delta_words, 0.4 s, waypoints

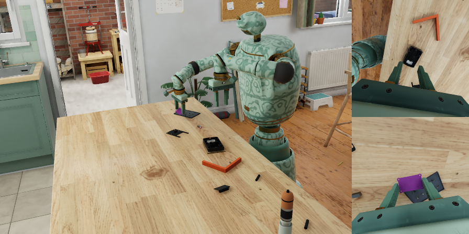R -19 738 2002, -1 98 19, -54 -16 83, 60. L 186 554 1559, 0 100 0, -93 0 -37, 39. Base. Camera 1566, -2 37 93, 100 6 0

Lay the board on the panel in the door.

R right 36 up 3 near 58 tipnear 5 ccw 28 tipright 4 close 5 L right 0
